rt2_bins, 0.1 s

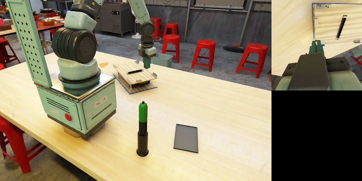R 415 -100 164, 15 7 -99, 36 93 11, 6. Camera -430 -567 579, 72 46 -51, 54 -84 -1

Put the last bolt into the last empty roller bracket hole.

0 121 142 120 128 138 121 255
